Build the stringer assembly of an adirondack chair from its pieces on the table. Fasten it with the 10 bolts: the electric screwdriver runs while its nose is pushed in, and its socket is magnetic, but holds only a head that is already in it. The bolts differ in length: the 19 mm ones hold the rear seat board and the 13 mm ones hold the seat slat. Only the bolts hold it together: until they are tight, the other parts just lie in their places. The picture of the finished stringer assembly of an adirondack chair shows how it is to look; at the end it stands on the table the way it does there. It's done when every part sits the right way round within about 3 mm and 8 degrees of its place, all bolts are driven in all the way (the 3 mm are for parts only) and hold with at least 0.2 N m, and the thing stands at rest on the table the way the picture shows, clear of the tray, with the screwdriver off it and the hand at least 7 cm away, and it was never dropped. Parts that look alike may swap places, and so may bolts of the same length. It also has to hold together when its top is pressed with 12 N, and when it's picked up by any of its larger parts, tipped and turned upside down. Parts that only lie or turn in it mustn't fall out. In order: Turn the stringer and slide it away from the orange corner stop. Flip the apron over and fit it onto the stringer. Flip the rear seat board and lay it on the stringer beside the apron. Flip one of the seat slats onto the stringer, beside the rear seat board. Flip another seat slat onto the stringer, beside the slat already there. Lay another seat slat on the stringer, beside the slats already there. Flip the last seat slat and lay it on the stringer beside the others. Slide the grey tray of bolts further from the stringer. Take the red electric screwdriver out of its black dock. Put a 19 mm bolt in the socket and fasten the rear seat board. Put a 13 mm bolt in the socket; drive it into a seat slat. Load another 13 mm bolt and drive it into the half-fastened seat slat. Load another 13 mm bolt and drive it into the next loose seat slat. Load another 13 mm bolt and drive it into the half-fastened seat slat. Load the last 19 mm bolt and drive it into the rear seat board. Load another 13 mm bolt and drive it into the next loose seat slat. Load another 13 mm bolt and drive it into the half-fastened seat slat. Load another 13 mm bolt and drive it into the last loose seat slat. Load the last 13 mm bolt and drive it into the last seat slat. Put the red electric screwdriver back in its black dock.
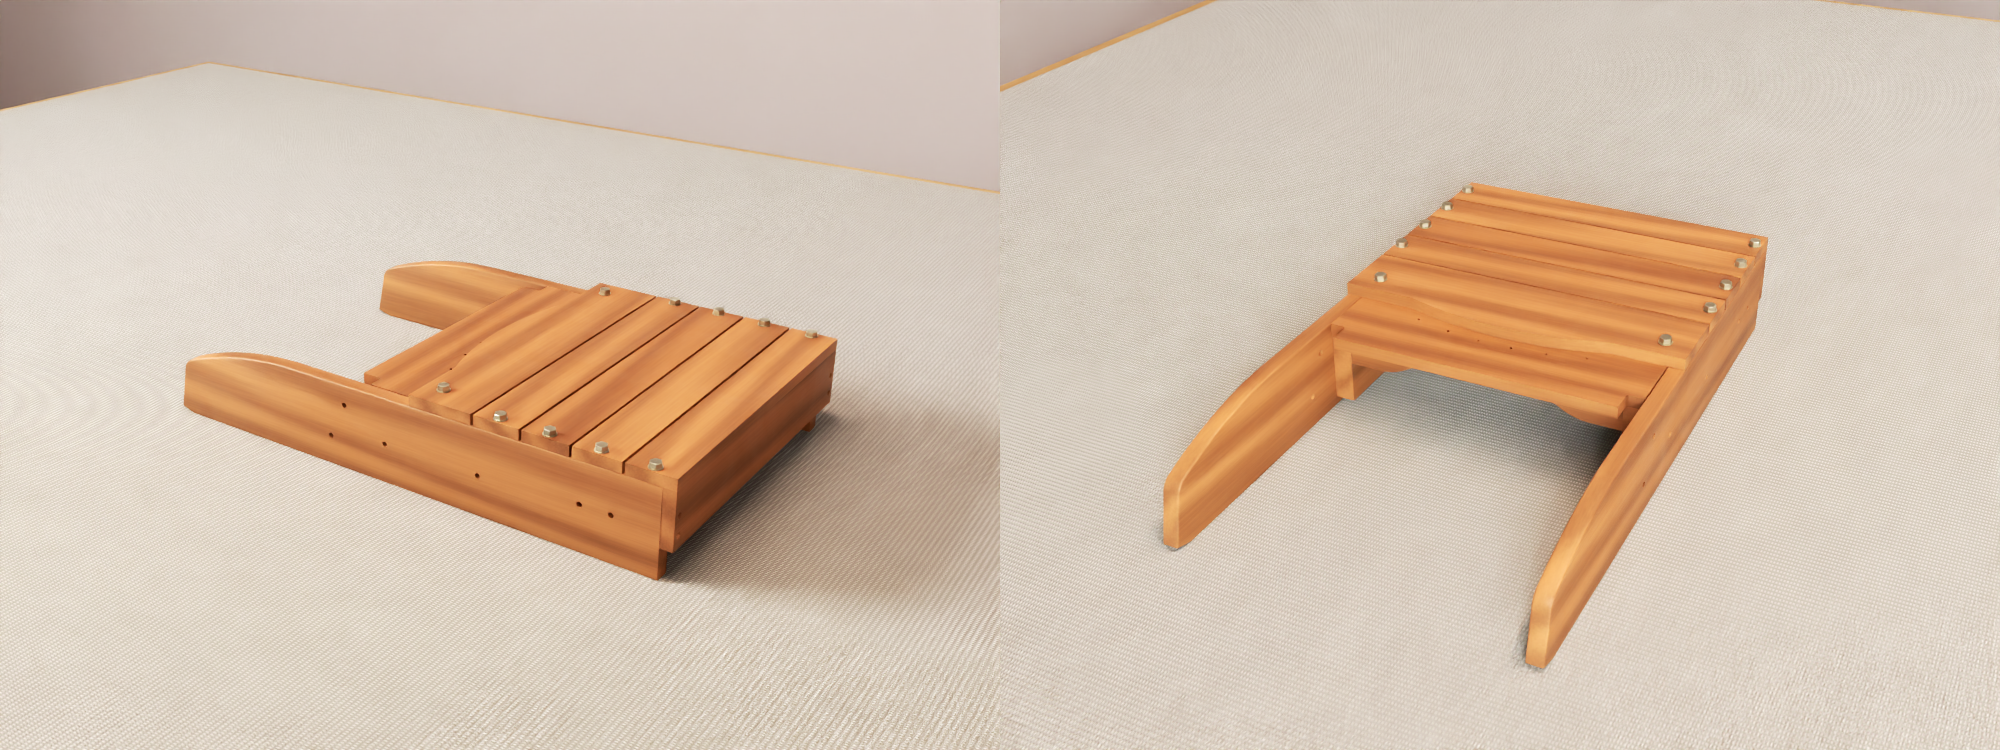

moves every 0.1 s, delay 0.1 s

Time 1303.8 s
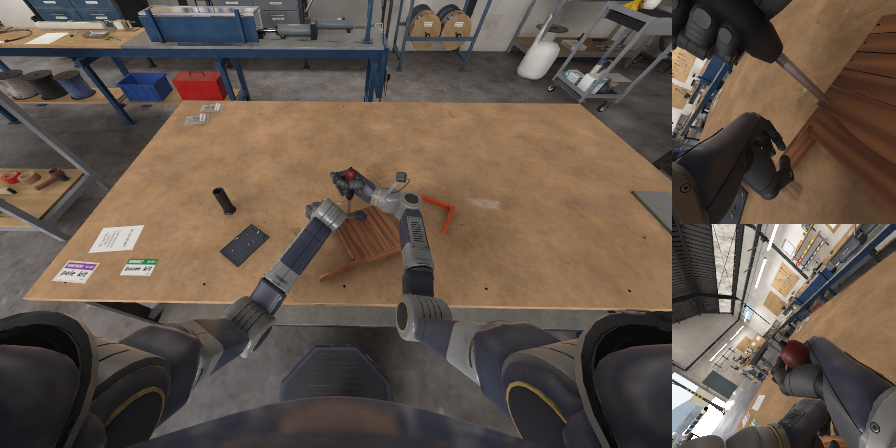C555 R494618366403497476476494597000t535565602i520538568m506537568r491532564l479530562e546626275 L486662360483599498514500401001t517465606i518441608m506456574r490460566l479461560e453627271 E500555

hold
R501504499r498509489
hold
hold
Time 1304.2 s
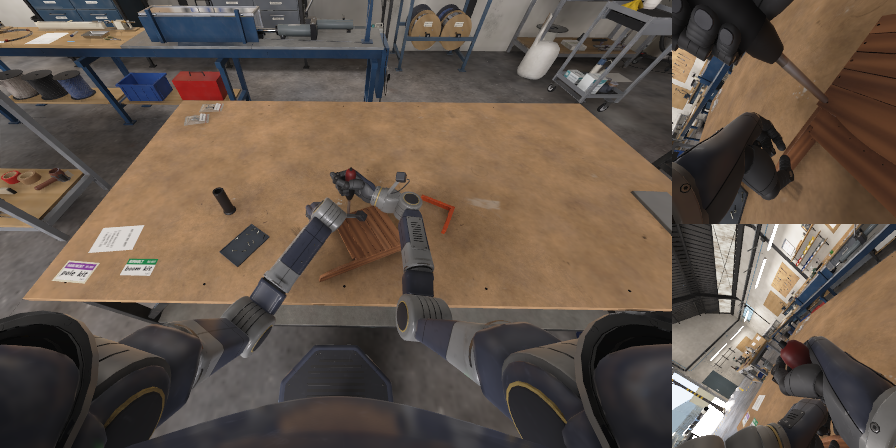C555 R494618366403497476476494597000t535565602i520538568m505537568r491532564l479530562e546625275 L486662360483599498514500401001t517465606i518441608m506456574r490460566l479461560e453627271 E500555

hold
R501504499
hold
Rm500506488
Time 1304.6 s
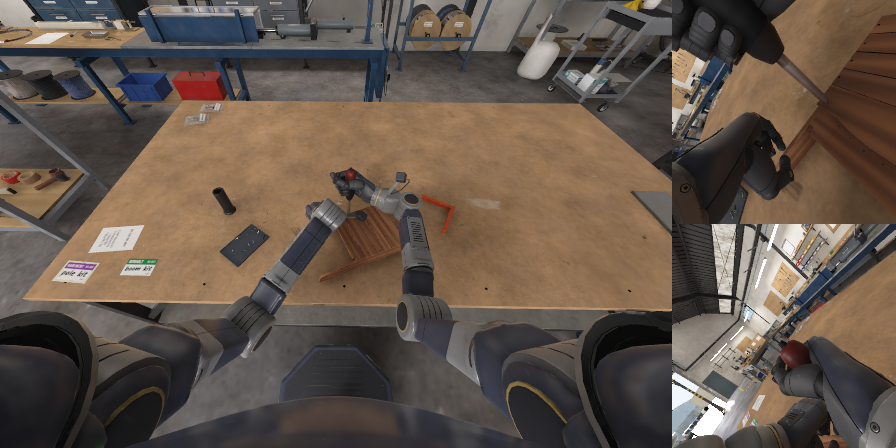C555 R494618366403497476476494597000t535565602i520538568m505537568r491532564l479530562e546626275 L486662360483599498514500401001t517465606i518441608m506456574r490460566l479461560e453627271 E500555

Rr499509489
R500504499i500508487
hold
R501504499
